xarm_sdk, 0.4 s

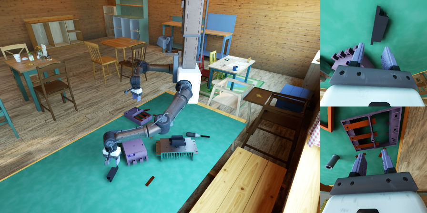R 434 72 204, 0 0 -100, 77 -64 0, 40. L 507 695 106, 0 0 -100, 98 -21 0, 46. Base. Camera 203 1525 1024, 2 -85 -53, -100 -2 0
right.set_servo_cartesian([433.7, 71.5, 203.9, 179.8, -0.1, 50.0])
right.set_gripper_position(366)
left.set_servo_cartesian([507.0, 694.7, 106.3, -179.8, -0.1, 78.0])
left.set_gripper_position(416)
base.move(0.0, 0.0, 0.0)

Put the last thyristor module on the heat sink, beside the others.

right.set_servo_cartesian([434.3, 71.8, 174.9, 179.8, -0.2, 50.0])
left.set_servo_cartesian([507.7, 694.9, 76.7, -179.8, -0.1, 78.1])
